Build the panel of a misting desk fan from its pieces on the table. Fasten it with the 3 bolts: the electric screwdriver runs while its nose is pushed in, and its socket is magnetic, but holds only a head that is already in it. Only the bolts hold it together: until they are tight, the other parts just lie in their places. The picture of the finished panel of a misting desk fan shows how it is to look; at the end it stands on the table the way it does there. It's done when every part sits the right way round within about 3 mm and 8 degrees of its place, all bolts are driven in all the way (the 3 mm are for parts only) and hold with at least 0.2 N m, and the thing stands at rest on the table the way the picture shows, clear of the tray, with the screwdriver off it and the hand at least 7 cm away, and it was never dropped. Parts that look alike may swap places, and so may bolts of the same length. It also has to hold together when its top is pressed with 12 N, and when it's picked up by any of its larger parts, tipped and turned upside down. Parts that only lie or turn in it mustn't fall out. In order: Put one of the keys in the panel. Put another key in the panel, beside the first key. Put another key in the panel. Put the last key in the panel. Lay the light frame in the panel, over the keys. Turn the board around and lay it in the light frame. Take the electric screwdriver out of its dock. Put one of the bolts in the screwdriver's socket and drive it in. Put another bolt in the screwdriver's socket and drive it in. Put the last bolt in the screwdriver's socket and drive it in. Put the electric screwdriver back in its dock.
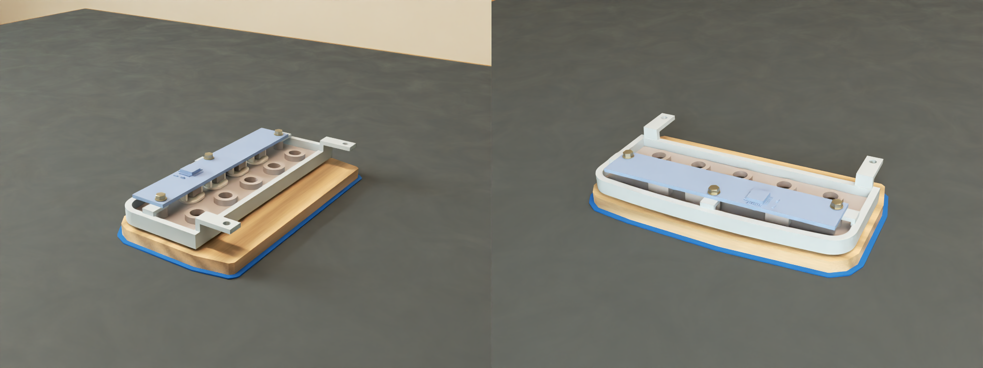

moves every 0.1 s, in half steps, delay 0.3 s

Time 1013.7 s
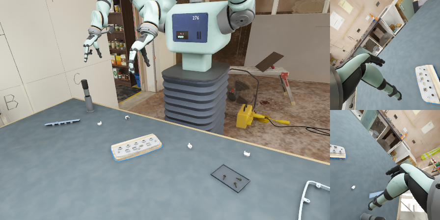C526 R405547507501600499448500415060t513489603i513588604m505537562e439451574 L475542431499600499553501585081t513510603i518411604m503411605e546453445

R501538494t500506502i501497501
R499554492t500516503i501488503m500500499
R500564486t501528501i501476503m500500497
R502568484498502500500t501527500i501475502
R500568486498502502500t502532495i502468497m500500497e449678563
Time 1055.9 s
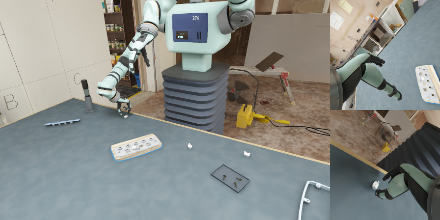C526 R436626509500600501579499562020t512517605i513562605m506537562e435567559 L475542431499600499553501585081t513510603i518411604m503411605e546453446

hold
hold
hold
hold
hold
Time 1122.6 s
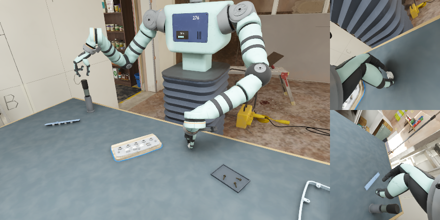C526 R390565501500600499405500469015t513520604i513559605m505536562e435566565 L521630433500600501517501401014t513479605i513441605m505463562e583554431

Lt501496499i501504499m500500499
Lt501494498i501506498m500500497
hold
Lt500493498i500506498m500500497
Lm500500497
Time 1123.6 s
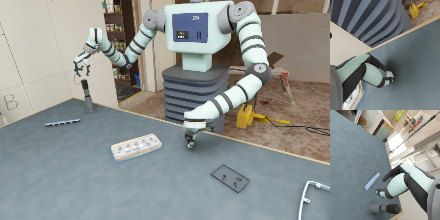C526 R390565501500600499405500469015t513520604i513559605m505536562e435566565 L521630433500600501517501401008t513475604i513445605m506463557e583554431

hold
hold
Lt501494499m500499499
hold
hold
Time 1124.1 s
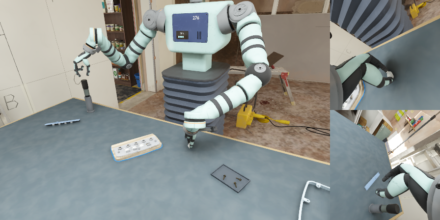C526 R390565501500600499405500469015t513520604i513559605m505536562e435566565 L521630433500600501517501401008t513475604i513445605m506463555e583554431

hold
hold
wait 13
L502492502
L502484502
L498476500500496500500
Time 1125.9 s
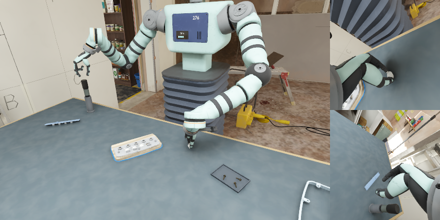C526 R390565501500600499405500469015t513520604i513559605m505536562e435566565 L521630433500600501517501401009t513476604i513446605m506462554e583554431

L492470501502490500500
L486468500504482500500
L480470500506474503500
L474472499508468503500
L474474501508466503500
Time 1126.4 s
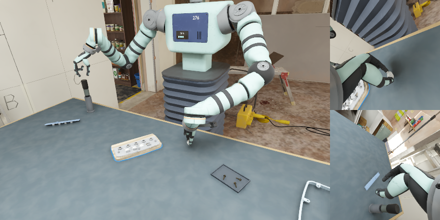C526 R390565501500600499405500469015t513520604i513559605m505536562e435566565 L519625433500600501522501402009t513476604i513446605m506462554e584553430

L474476503506466505500
L473476505506466505500
L474476503508466505500
L474478501506466505500
L472482503505466507500
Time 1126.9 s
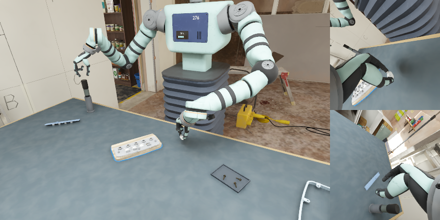C526 R390565501500600499405500469015t513520604i513559605m505536562e435566565 L511618433496600507551508414009t513476604i513446605m506462554e587552429

L472486503505464507500
L475492503505464507500
L475496503503466506500
L475498503503466506500
L475498503503466508500
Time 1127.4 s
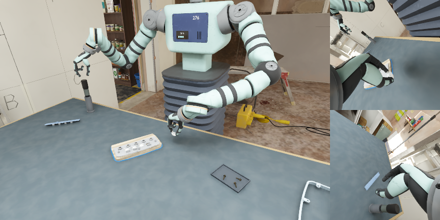C526 R390565501500600499405500469015t513520604i513559605m505536562e435566565 L503614434489599510576515436009t513476604i513446605m506462554e591553430

L475498505501466508500
L473498505501464508500
L474498503501464508500
L474500503501466508500
L471500505501466508500
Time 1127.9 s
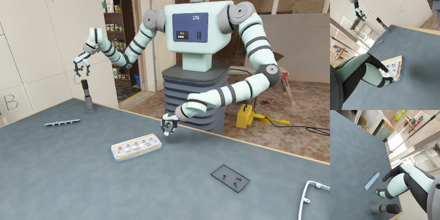C526 R390565501500600499405500469015t513520604i513559605m505536562e435566565 L495614435480598508591521465009t513476604i513446605m506462554e593556433

L473504507501466508500
L473506507499466508500
L473506505497464508500
L474508503497464508500
L474510503497464508500
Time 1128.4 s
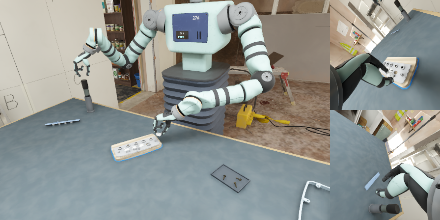C526 R390565501500600499405500469015t513520604i513559605m505536562e435566565 L487615435471596502596529497009t513476604i513446605m506462554e593564441

L473510505497464506500
L475512505495466506500
L479516506495472506500
L485520504498476504500
L494518503498484502500
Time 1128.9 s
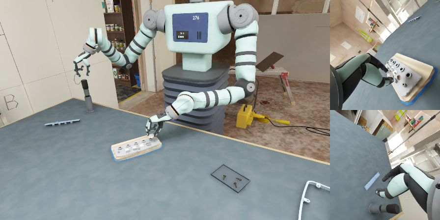C526 R390565501500600499405500469015t513520604i513559605m505536562e435566565 L479618436466594490589535528009t513476604i513446605m506462554e585579464

L500516502
L502510500
hold
hold
hold
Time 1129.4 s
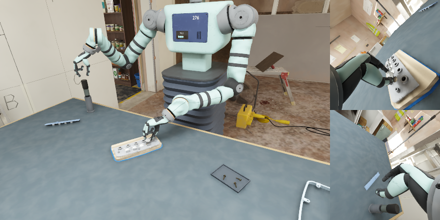C526 R390565502500600499405500469015t513520604i513559605m505536562e435566565 L475623436465592484583538540009t513476604i513446605m506462554e578583479

hold
Li500506499
hold
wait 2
Li501506498
hold
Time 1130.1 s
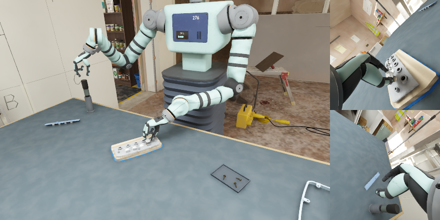C526 R390565501500600499405500469015t513520604i513559605m505536562e435566565 L475623436466592484583538540009t513475604i513445605m506462554e578583479

hold
hold
hold
hold
hold
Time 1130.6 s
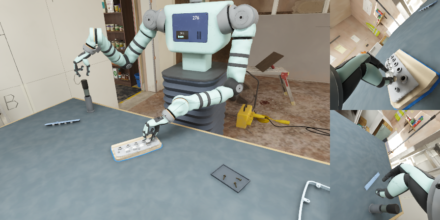C526 R390565501500600499405500469015t513520604i513559605m505536562e435566565 L475623436466592484583538540009t513475604i513446605m506462554e578583479

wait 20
L502498500
L502504500500502500500t500494499
L502510500500504500500
L502508500t500493498
L502506500
L502504500
hold
L506498503
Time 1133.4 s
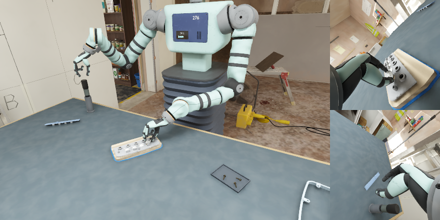C526 R390565501500600499405500469015t513520604i513559605m505536562e435566565 L475625436465592484584538539009t513476605i513446605m506462554e578582477

L508498503
L504498500502500498500
L502498500503500494500t500494499
L500498500505502489500
L496498498508502483500e485492470
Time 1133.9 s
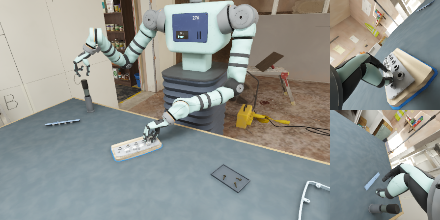C526 R390565501500600499405500469015t513520604i513559605m505536562e435566565 L476626436465592484584538539009t513475604i513445605m506462554e578582477

L496498498510500479500e482488460
L496498498510500479500e481486458
L496498498508500483500e482486464
L498498498507500487500
L500498498505500492500
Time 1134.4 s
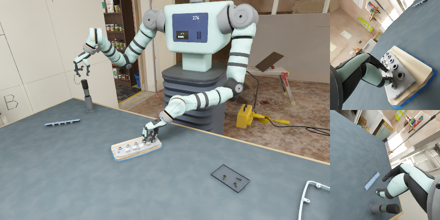C526 R390565502500600499405500469015t513520604i513559605m505536562e435566565 L475627436478597490588524540009t512475604i513445605m506462554e575581472

hold
hold
hold
hold
hold
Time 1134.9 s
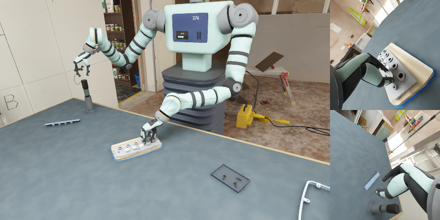C526 R390565502500600499405500469015t513520604i513559605m505536562e435566565 L475627436488599495590513541009t512475605i513445605m506462554e571579467

hold
hold
hold
hold
hold
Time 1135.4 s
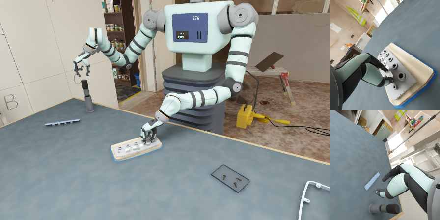C526 R390565501500600499405500469015t513520604i513559605m505536562e435566565 L475627436488599495590513541009t512475605i513445605m506462554e571579466

hold
hold
hold
Lt501494498
hold
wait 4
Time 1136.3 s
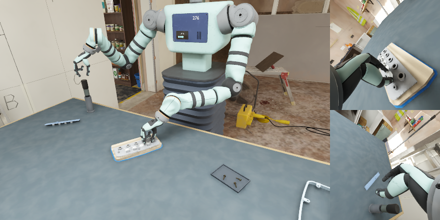C526 R390565501500600499405500469015t513520604i513559605m505536562e435566565 L475627436488599495590513541009t513475604i513445605m506462554e571579467

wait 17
Lt500494499
hold
hold
hold
hold
hold
hold
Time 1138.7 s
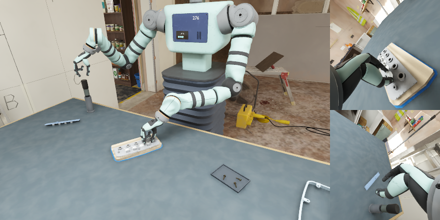C526 R390565501500600499405500469015t513520604i513559605m505536562e435566565 L475627436488599495590513541009t513475604i513445605m506462554e571579467

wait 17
Lt500493498
hold
Lt500496499i501504499
Lt500499500i500501500
Lt500501500i500499500
Lt500502500i500498500
Lt500502500i500498500
Lt500502500i500498500
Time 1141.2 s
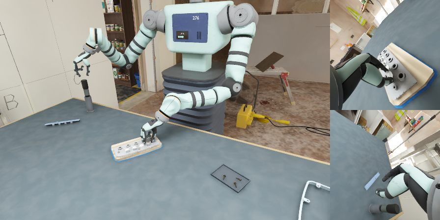C526 R390565501500600499405500469015t513520604i513559605m505536562e435566565 L475627436488599495590513541010t512476604i513445605m506462554e571579467

Le501498492
L504494500t500502500
L504492500e506496487
L504486500e506494483
L504478500m500501504e506492483
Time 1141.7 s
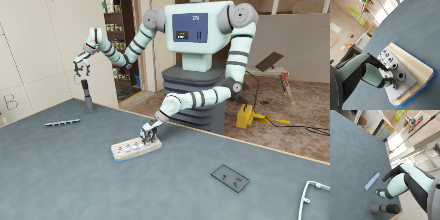C526 R390565501500600499405500469015t513520604i513559605m505536562e435566565 L475627436488599495590513541013t512478604i513443605m506462554e572578466

L504472502m500501506e507490477
L502470500m500501506e507488473
L502476500m500500502e505490476
L502484500m500500502
Le501496490
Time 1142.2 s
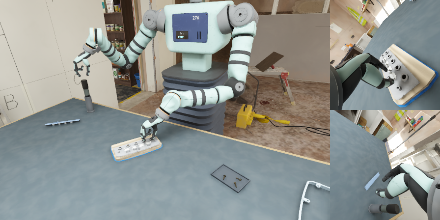C526 R390565501500600499405500469015t513520604i513559605m505536562e435566565 L475623436488599495590513541014t512479604i513442605m506463557e574577461

hold
Lm499500502
hold
hold
hold
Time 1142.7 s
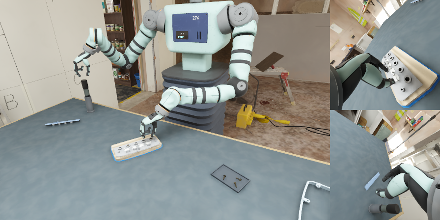C526 R390565501500600499405500469015t513520604i513559605m505536562e435566565 L475619436488599495590513541014t512479604i513442605m506464561e574575458

hold
L500496502e499496492
L498494504e500482468
Le500468446
L504500498e500464444
L504502496
Le500488484
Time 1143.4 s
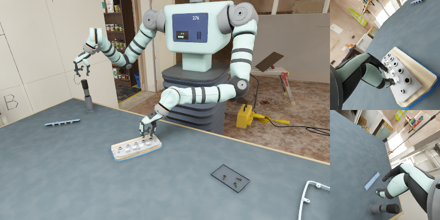C526 R390565502500600499405500469015t513520604i513559605m505536562e435566565 L474619436488599495590513541014t512479604i513442605m505464562e574574454

hold
hold
L504496500
hold
hold
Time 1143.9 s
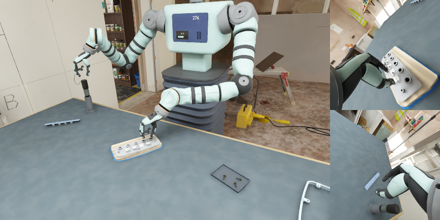C526 R390565501500600499405500469015t513520604i513559605m505536562e435566565 L475620436487599495590513541014t512479604i513442605m505464562e574568446

hold
L502496500
R502494502e493508493 Le500512496
Re487516489 Le501520492
Re486520484 L502496500e503526490
Re484520482 Le501528490
R504494500e480522482 Le501532488
Re473518487 Le500534486
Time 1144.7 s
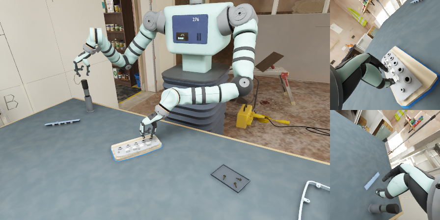C526 R390565502500600499405500469015t513520604i513559605m505536562e434568564 L475620436488599495590513541014t512479604i513442605m505464562e575571446

Re464510494 L502494500e500536484
R502494500e457500505 Le498538484
Re452490517 Le496540485
Re453482523 Le494540485
Re457480521 Le494538485
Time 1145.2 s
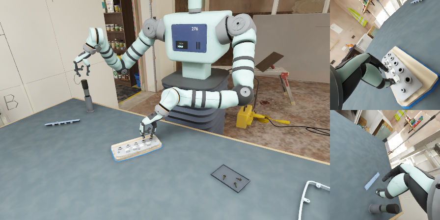C526 R390565502500600499405499469015t513520604i513559605m505536562e428573561 L475619436487599495590514541014t512479604i513442605m505464562e575580442

Re466482518 Le492536485
R504496500e472486513 Le491532487
Re479490510 L502498500e491528489
R502496502e485492506 Le493524491
R502498502 L502500502
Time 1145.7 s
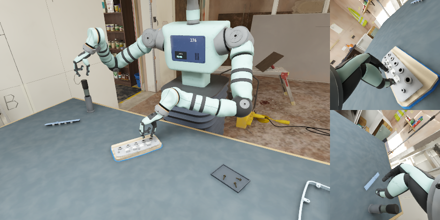C526 R390565501499600499405499469015t513520604i513559605m505536562e416569566 L475619436487599495590514541014t512479604i513442605m505464562e574591438

Le496512496
hold
hold
hold
hold
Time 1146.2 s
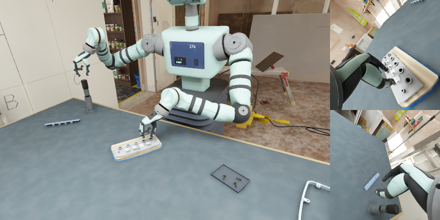C526 R390565501500600499405499469015t513520604i513559605m505536562e412566569 L474619436487599495590514541014t512479604i513442605m505464562e572596436

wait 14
Lt500501500i500499500
Lt500506501i500493502m500500507
Lt500516502i500485502m499493524
Lt500525500i503475500m499472539
Lt501525497i504477497m498451534
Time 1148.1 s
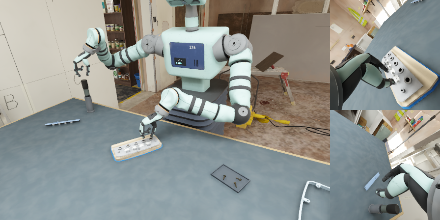C526 R390565501500600499405499469015t513520604i513559605m505536562e412566569 L475620436487599495590514541014t512479604i513442605m505464562e572597436

Lt501517497i505485497m500460519
Li503494498m500474504
Lm500487500
hold
hold
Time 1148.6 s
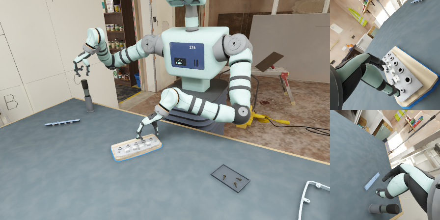C526 R390565501500600499405499469015t513520604i513559605m505536562e412566569 L475620436487599495590514541075t513507604i516415605m503423606e572597436

hold
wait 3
L506496499t500498501i500499500
L515494494500496500500t500494502i500502501m500502500
L526494487500490500500t500485503i500508502m500505500
L539492478500484500500t500471503i499518503m500511501
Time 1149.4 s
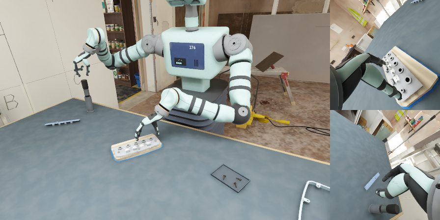C526 R390565501500600499405499469015t513520604i513559605m505536562e412566569 L475620436487599495590514541081t513510603i518415605m503411606e572597436

L550492469500478498500t500471501i499519501m500512500
L558490464500476498500t501467497i499522498m500513499
L563488461500474498500t501484497i500511498m500508499
L565488459502472498500t500514498i501493498m500506500
L565490459502472498500t499513499i501497499m500511500
